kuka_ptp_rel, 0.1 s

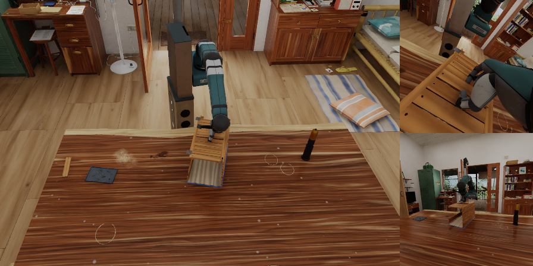R joints 100 65 46 107 -161, -63 -530 202, -18 9 -98, 43 90 0, 13, tips 17 26 107, 18 63 108, 6 45 63. Torso joints 666. Base. Camera -418 -1587 1282, 20 70 -69, 96 -27 1

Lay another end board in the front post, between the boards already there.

PTP_REL {A1 0.05, A2 0.18, A3 -0.32, A4 0.14, A5 -0.04}
GRIP(0.0)
